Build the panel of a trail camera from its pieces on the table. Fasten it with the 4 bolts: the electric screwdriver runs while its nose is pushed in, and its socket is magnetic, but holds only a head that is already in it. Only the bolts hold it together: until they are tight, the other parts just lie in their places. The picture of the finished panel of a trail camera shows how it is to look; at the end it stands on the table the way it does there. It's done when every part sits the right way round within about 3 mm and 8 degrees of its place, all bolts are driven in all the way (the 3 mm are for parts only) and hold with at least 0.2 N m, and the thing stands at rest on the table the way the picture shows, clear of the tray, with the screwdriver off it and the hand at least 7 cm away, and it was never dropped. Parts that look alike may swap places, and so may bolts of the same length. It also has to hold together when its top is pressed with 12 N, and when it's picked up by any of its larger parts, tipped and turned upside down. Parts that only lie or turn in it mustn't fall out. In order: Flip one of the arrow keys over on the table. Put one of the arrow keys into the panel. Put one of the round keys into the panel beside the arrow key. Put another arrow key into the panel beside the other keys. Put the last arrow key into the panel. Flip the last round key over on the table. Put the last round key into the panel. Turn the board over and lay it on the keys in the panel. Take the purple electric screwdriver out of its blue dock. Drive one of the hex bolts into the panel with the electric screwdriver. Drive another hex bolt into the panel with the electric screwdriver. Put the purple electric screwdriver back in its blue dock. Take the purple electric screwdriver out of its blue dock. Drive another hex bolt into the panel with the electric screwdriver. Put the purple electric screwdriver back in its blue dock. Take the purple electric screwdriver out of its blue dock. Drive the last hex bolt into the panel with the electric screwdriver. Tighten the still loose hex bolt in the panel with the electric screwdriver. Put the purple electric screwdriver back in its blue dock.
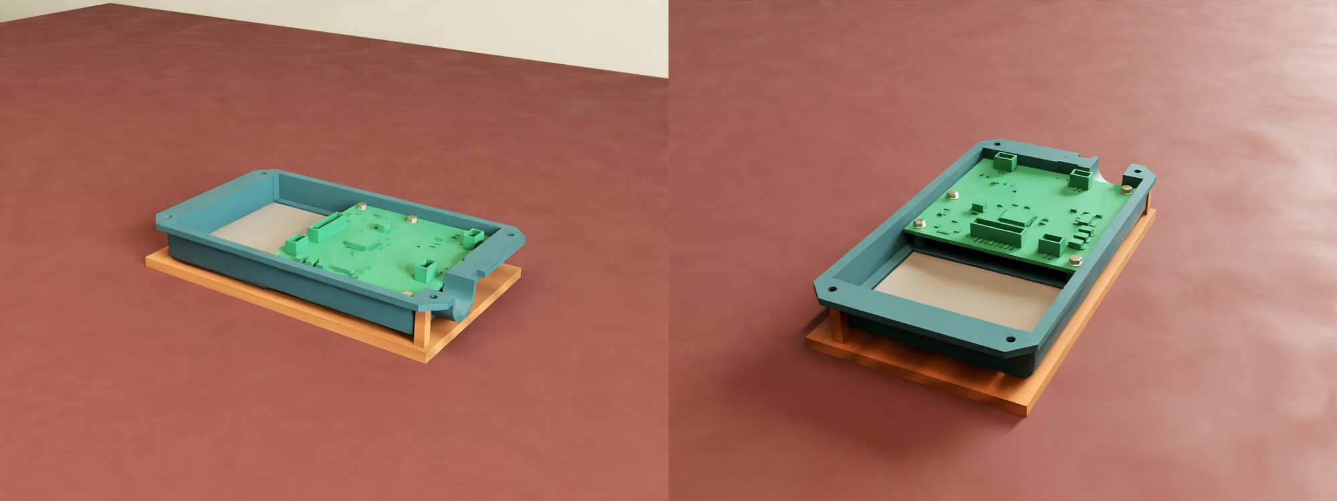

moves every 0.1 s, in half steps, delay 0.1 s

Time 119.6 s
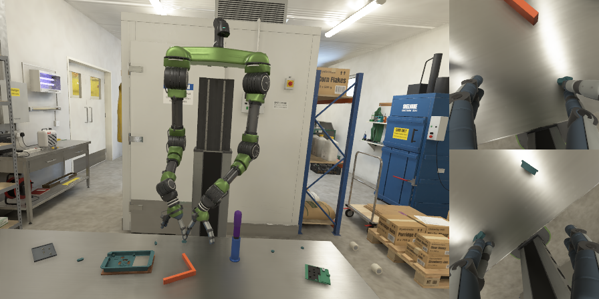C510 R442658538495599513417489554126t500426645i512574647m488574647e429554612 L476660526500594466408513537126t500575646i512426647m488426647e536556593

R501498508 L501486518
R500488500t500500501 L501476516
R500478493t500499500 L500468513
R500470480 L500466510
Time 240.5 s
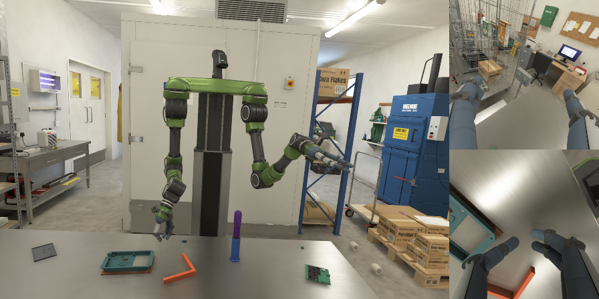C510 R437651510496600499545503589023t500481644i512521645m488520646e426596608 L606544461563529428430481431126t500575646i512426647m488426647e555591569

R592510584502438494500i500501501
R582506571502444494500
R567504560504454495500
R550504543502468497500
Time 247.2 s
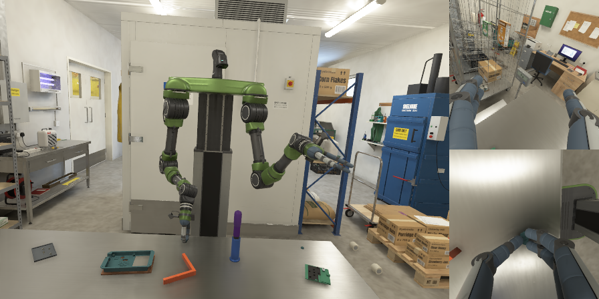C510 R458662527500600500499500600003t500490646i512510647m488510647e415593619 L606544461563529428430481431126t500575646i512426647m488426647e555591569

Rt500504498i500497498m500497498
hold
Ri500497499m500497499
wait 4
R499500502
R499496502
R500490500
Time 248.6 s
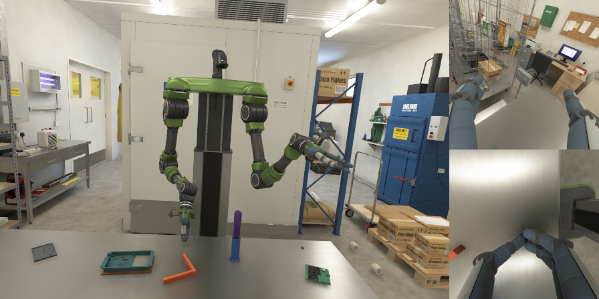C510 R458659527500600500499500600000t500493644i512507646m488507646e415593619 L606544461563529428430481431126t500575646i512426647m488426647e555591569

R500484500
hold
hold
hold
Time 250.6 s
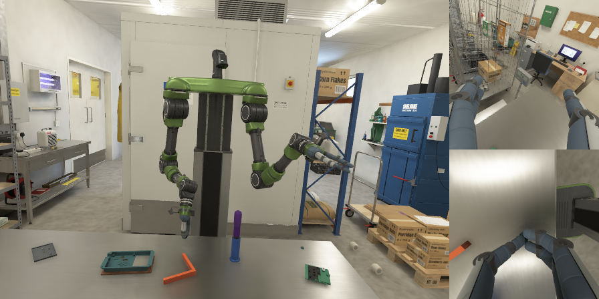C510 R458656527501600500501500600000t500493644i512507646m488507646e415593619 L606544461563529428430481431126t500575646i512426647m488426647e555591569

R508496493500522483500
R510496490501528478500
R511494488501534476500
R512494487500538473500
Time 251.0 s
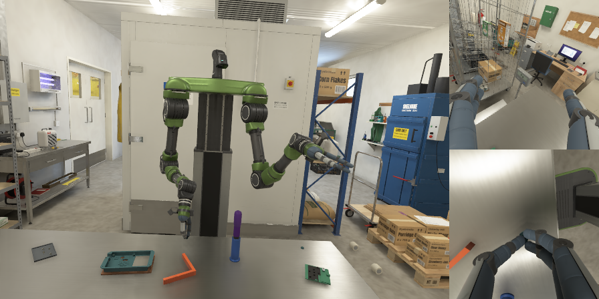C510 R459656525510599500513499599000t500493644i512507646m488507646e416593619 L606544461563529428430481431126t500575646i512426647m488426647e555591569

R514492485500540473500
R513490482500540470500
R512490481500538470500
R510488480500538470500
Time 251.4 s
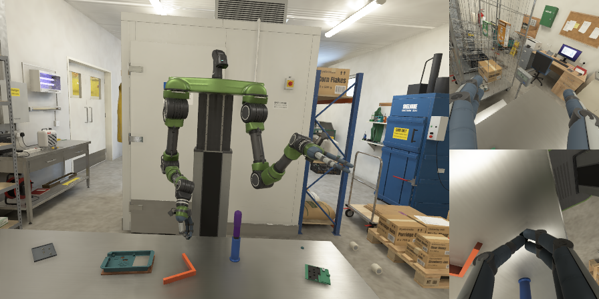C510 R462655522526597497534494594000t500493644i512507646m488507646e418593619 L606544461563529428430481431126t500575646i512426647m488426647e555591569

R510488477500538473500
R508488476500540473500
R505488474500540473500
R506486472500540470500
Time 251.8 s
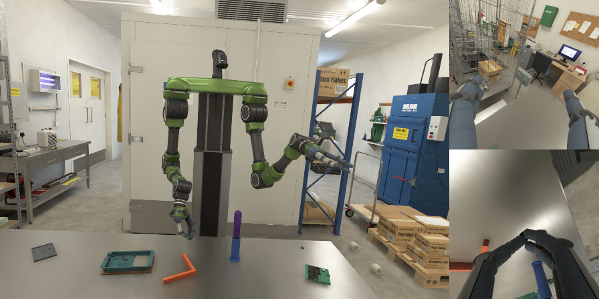C510 R464653518539591490553487584000t500493644i512507646m488507646e419593619 L606544461563529428430481431126t500575646i512426647m488426647e555591569

R504484471500540470500
R503482470499540472500
R500482467499540472500
R498482466499540472500
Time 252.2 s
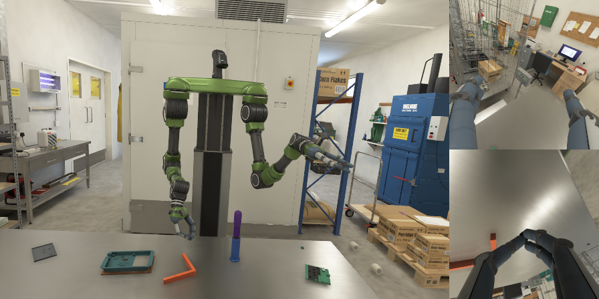C510 R465650513550584480567477570000t500493644i512507646m488507646e421594619 L606544461563529428430481431126t500575646i512426647m488426647e555591569

R495482466499538472500
R494480465499538472500
R491480466499540472500
R489478464499540472500
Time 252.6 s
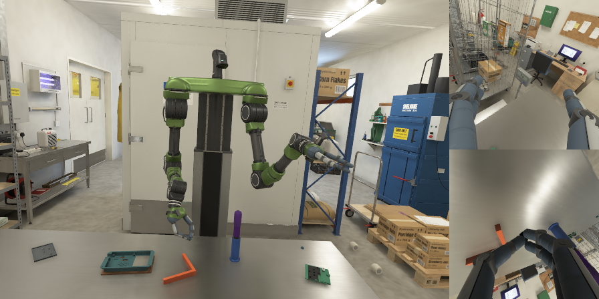C510 R465647507558575468576465555000t500493644i512507646m488507646e423594618 L606544461563529428430481431126t500575646i512426647m488426647e555591569

R486478465499540472500
R485478464499540472500
R485480464497540470500
R483480462497540470500
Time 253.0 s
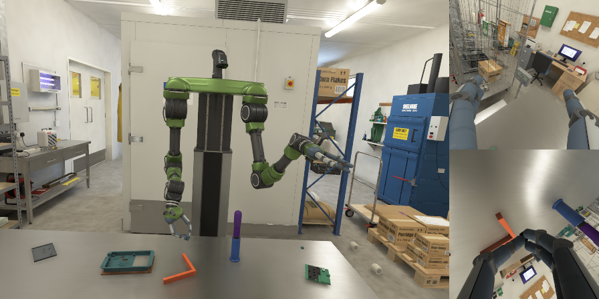C510 R463643500560565454580452537000t500493644i512507646m488507646e424594617 L606544461563529428430481431126t500575646i512426647m488426647e555591569

R480480463496538472500
R476478465498538473500
R474480465498540473500
R472480467499540472500
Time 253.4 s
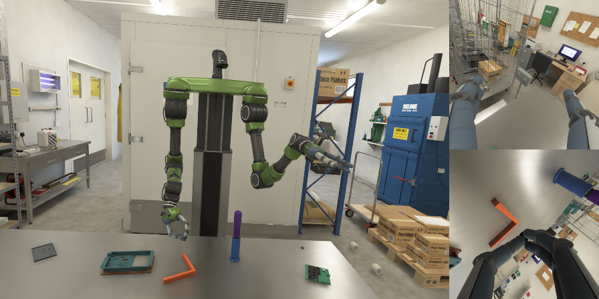C510 R460640494558555440578440520000t500493644i512507646m488507646e425595616 L606544461563529428430481431126t500575646i512426647m488426647e555591569

R471480466497540470500
R469480464497540470500
R466480465497540470500
R464480465499540472500
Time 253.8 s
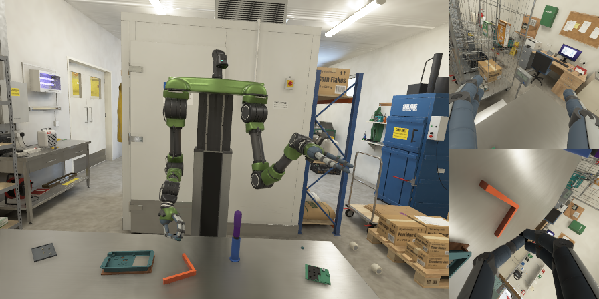C510 R455637487551545427569428504000t500493644i512507646m488507646e426595615 L606544461563529428430481431126t500575646i512426647m488426647e555591569

R461480468499538472500
R462480471498538473500
R458480473496540472500
R458480473497540470500
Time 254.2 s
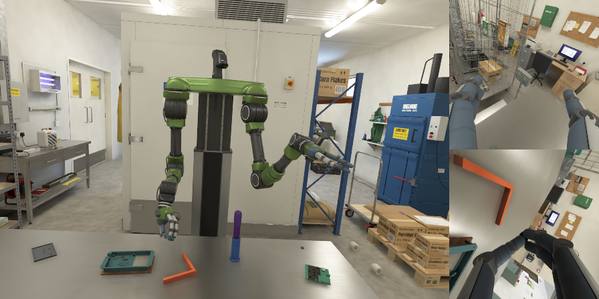C510 R449633482540537416556418491000t500493644i512507646m488507646e428595613 L606544461563529428430481431126t500575646i512426647m488426647e555591569

R455482474497540470500
R454486475497540470500
R452488477496540472500
R452490477497538470500
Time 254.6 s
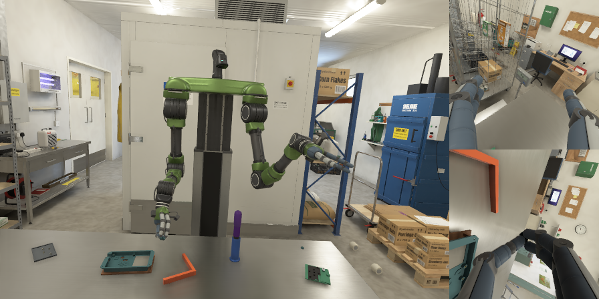C510 R441631477526530408539410481000t500493644i512507646m488507646e429596611 L606544461563529428430481431126t500575646i512426647m488426647e555591569

R453490480497538470500
R450492483499538472500
R451494486499540472500
R451494486499540472500
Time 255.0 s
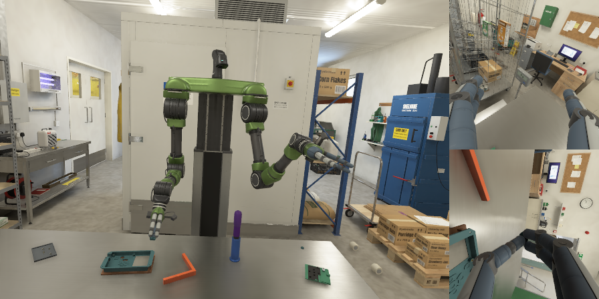C510 R433629473510526404519405476000t500493644i512507646m488507646e429596609 L606544461563529428430481431126t500575646i512426647m488426647e555591569

R460494490498534476500
hold
R488498499
hold
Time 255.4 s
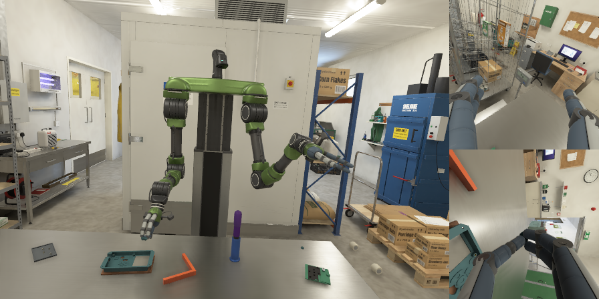C510 R427628471497525403503403475000t500493644i512507646m488507646e430596607 L606544461563529428430481431126t500575646i512426647m488426647e555591569

hold
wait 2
R489498502498508493500
R473498500498520483500
R460498497498532476500
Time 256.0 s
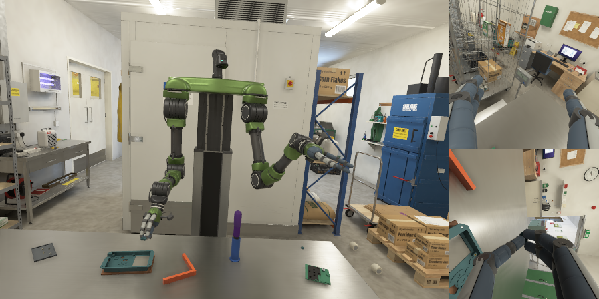C510 R427628471496525403501403475000t500493644i512507646m488507646e430596607 L606544461563529428430481431126t500575646i512426647m488426647e555591569

R452498497499538472500
R452500497497538470500
R452500497497538470500
R454502498497540470500
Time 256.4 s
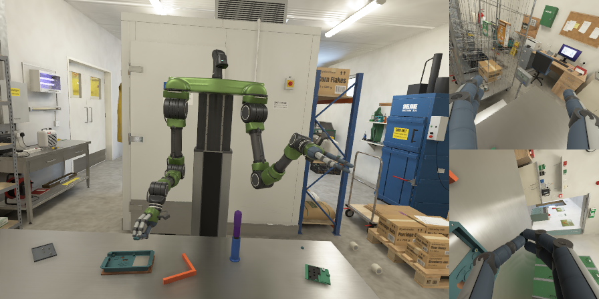C510 R420628470481526405483404477000t500493644i512507646m488507646e430597606 L606544461563529428430481431126t500575646i512426647m488426647e555591569

R456504499499540472500
R458506503499540472500
R458508503497538470500
R458510506497538470500
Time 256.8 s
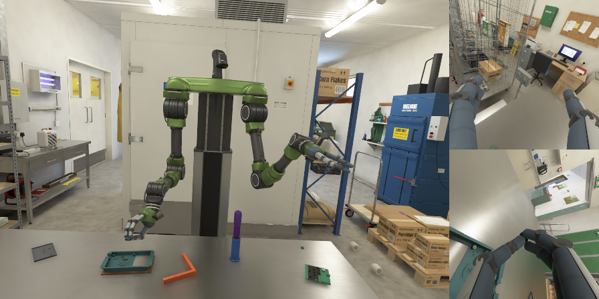C510 R412629470465529411463408484000t500493644i512507646m488507646e430597603 L606544461563529428430481431126t500575646i512426647m488426647e555591569

R460510507497538470500
R461512508498538469500
R464512508498538469500
R466514509500540470500
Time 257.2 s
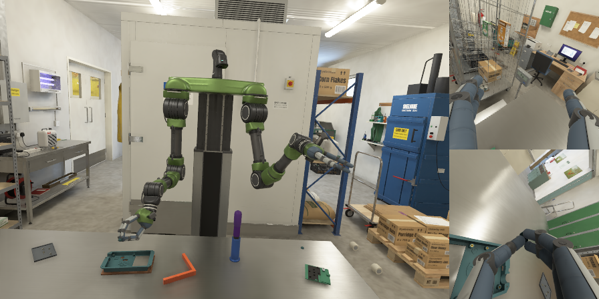C510 R404631471451536421444417497000t500493644i512507646m488507646e430597600 L606544461563529428430481431126t500575646i512426647m488426647e555591569

R467514510499540472500
R470514513499538472500
R472516514498538469500
R475516514498538469500
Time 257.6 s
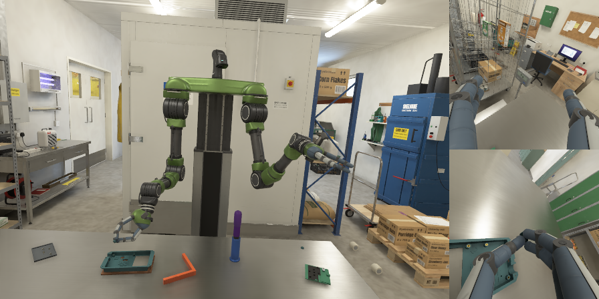C510 R399634472442544431433426509000t500493644i512507646m488507646e430597598 L606544461563529428430481431126t500575646i512426647m488426647e555591569

R475518514498538469500
R478518513500538470500
R479518514500538470500
R484518515500538470500
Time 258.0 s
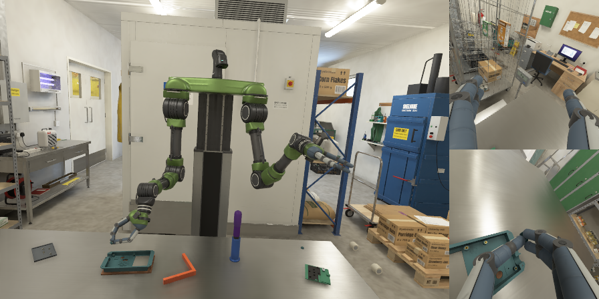C510 R395637474438554444425439525000t500493644i512507646m488507646e430597596 L606544461563529428430481431126t500575646i512426647m488426647e555591569

R484518515500538470500
R486518515498538469500
R491518516498538469500
R495518514500538470500
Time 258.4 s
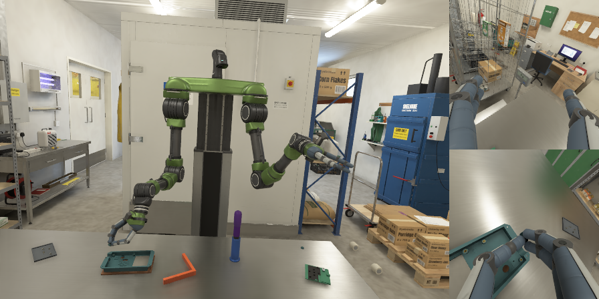C510 R392641477438567459423454544000t500493644i512507646m488507646e429597593 L606544461563529428430481431126t500575646i512426647m488426647e555591569

R498516513500538470500
R499516512500538470500
R500516513501538468500
R503516512501538468500
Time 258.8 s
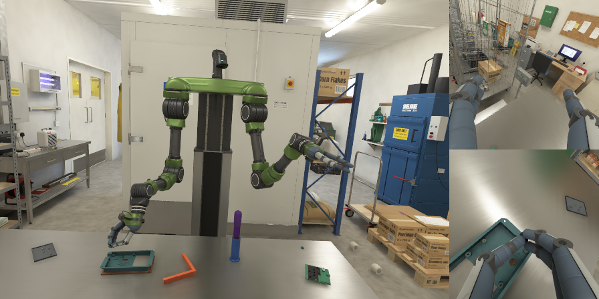C510 R392644479442576471426466558000t500493644i512507646m488507646e429597591 L606544461563529428430481431126t500575646i512426647m488426647e555591569

R504514511501538468500
R508514509500538470500
R510512507500536470500
R511512508501536468500
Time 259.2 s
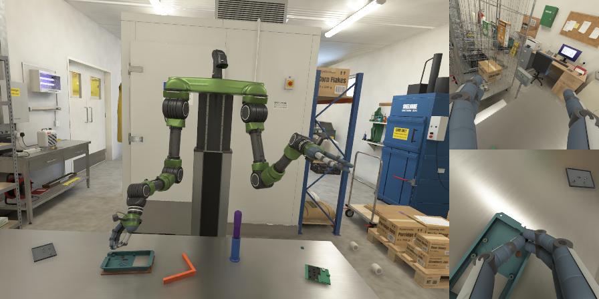C510 R393647481451585483435478573000t500493644i512507646m488507646e428597588 L606544461563529428430481431126t500575646i512426647m488426647e555591569

R512512507501536468500
R514510505501538468500
R516508502501538468500
R517506500501538468500
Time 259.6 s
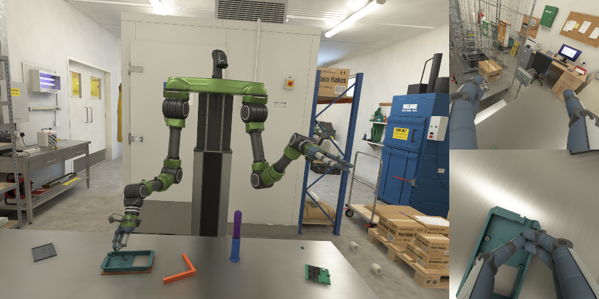C510 R395649482464593492449487585000t500493644i512507646m488507646e427597585 L606544461563529428430481431126t500575646i512426647m488426647e555591569

R519504502501536468500
R518504499501536468500
R520502497503536470500
R518502496503532472500
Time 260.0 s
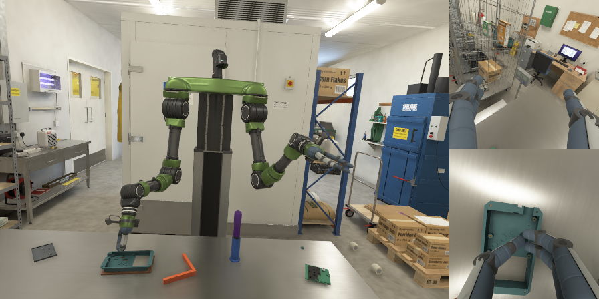C510 R399650482481598499466494594000t500493644i512507646m488507646e427597583 L606544461563529428430481431126t500575646i512426647m488426647e555591569

R517500498504528475500
R513500500502520481500
R508498499500514487500
R504498501499508492500
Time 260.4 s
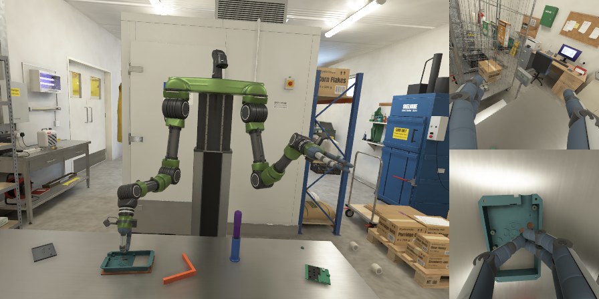C510 R402651482495600503481496598000t500493644i512507646m488507646e426596580 L606544461563529428430481431126t500575646i512426647m488426647e555591569

hold
hold
R502498501500502500500
hold
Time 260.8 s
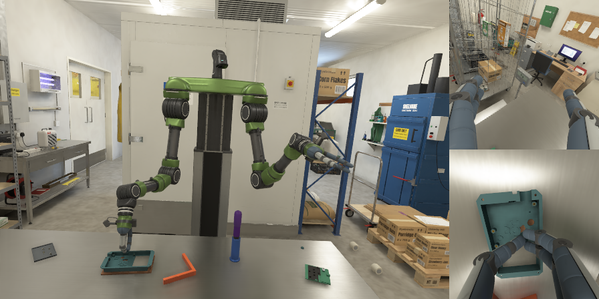C510 R402651482499600503484497599000t500493644i512507646m488507646e425596580 L606544461563529428430481431126t500575646i512426647m488426647e555591569

hold
R499500502
hold
hold
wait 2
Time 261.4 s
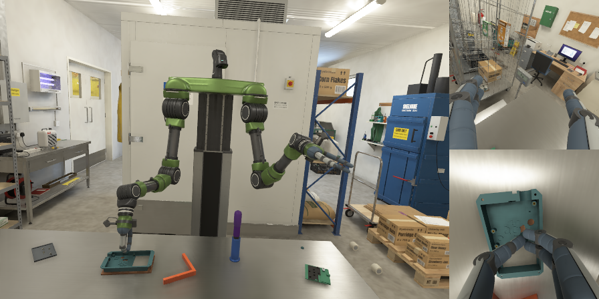C510 R402651481499600503485497599000t500493644i512507646m488507646e425596580 L606544461563529428430481431126t500575646i512426647m488426647e555591569

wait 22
R499502502
R502508501
R502518501
R500528500
R500532500
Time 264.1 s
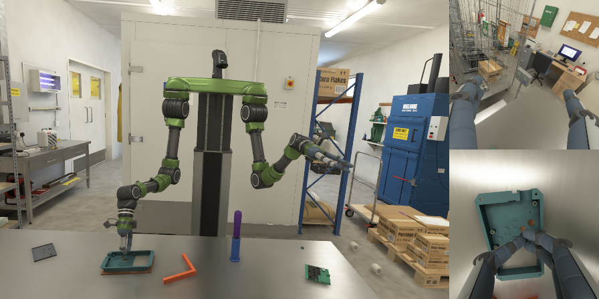C510 R403653481499600503485497599000t500493644i512507646m488507646e426596580 L606544461563529428430481431126t500575646i512426647m488426647e555591569

R500530500
R502524501
R502516501
R500510503
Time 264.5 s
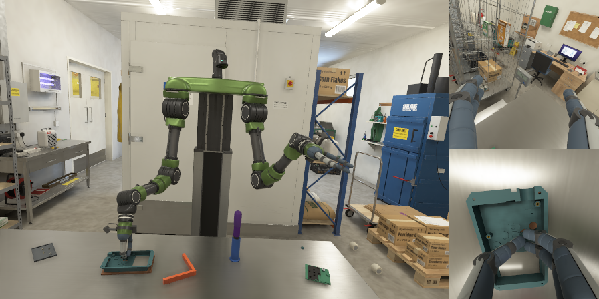C510 R403658481499600503485497599000t500493644i512507646m488507646e425596580 L606544461563529428430481431126t500575646i512426647m488426647e555591569

hold
hold
hold
hold
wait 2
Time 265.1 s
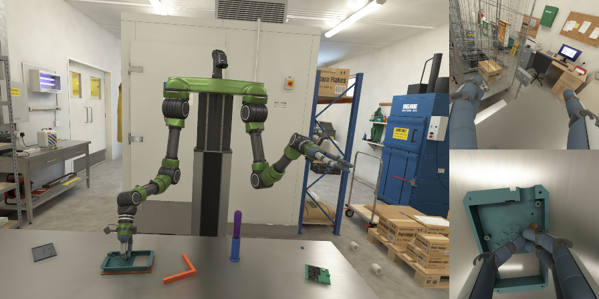C510 R403659481499600503485497599000t500493644i512507646m488507646e425596580 L606544461563529428430481431126t500575646i512426647m488426647e555591569

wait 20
R500500500
hold
R500500500501500498500t500499500i500501500m500501500
Rt500496501i500503501m500503501
R500500500t500494501i500505501m500505501
Rt500494501i500505501m500505501
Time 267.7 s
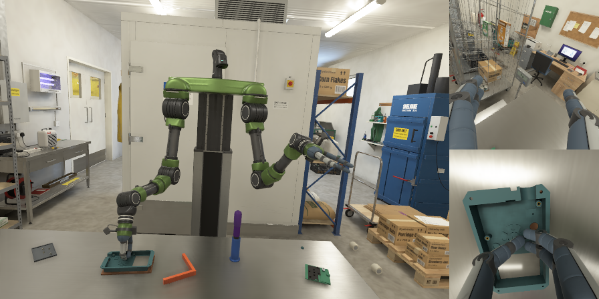C510 R403659481499600504485496599000t500491645i512508646m488508646e425596579 L606544461563529428430481431126t500575646i512426647m488426647e555591569

hold
Ri500502500m500502500
hold
Rt500499500i500501500m500501500
R499496502
R499492502t500497500i500504500m500504500
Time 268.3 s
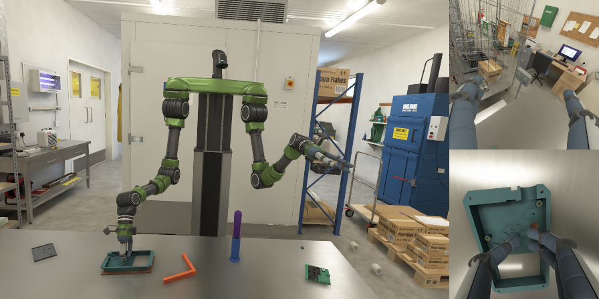C510 R403659481499600504485496599010t500486645i512513647m488513647e425596579 L606544461563529428430481431126t500575646i512426647m488426647e555591569

R499484502t500497500
R500476503t500496500i500505500m500505500
R500470503t500490500i500510500m500510500
R499466502t500495500i500504500m500504500
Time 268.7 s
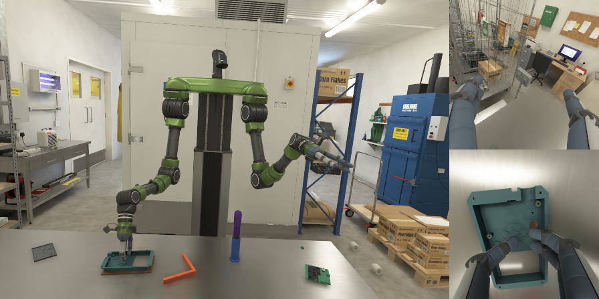C510 R403656481499600504485496599018t500482646i512517647m488517647e425596579 L606544461563529428430481431126t500575646i512426647m488426647e555591569

R499470502t500489500i500510500m500510500
R500476500
R500484500t500494500
Ri500503500m500503500
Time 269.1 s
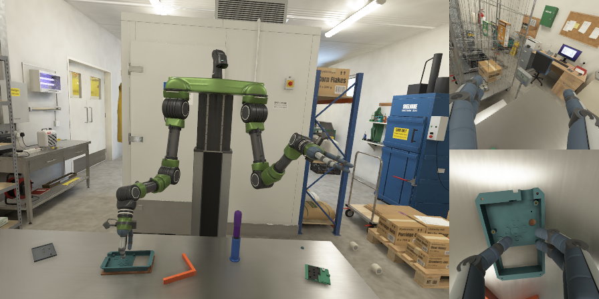C510 R403652481500600504485496599039t500471646i512527647m488527647e425596579 L606544461563529428430481431126t500575646i512426647m488426647e555591569

hold
hold
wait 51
R502496501 L500504510503500502500
R506492499500496500500t500498500i500502500m500502500 L500512517505498506500
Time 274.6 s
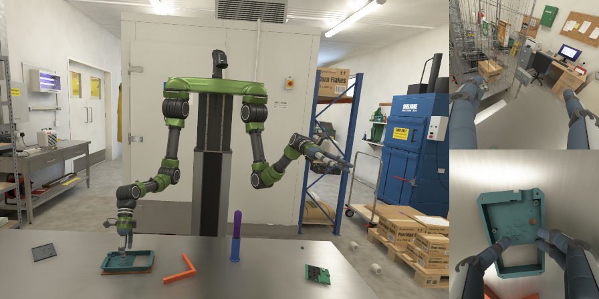C510 R403651481499600504485496599042t500470646i512529647m488529647e425596579 L606544461563529428430481431126t500575646i512426647m488426647e555591569

R517488490499490502500 L503524532508494513500
R533486480498482503500t500497500i500503500m500503500 L504536548513490520500
R556486469498470506500t500497500i500503500m500503500 L505554566517486528500
R576488459500460507500i500503500m500503500 L507566580522484534500
